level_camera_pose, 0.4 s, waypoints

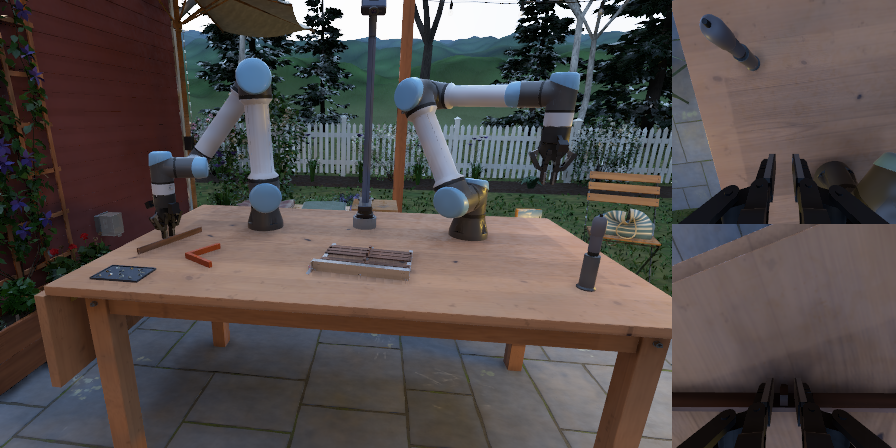R -621 436 1338, -1 100 0, 44 1 90, 22. L 659 180 1158, 1 100 1, -97 0 24, 18. Camera 470, 0 28 96, 100 -1 0
R345609584499600500544501590022 L665545539501600501403500524018

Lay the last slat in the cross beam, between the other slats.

R345608585501600498544501590022
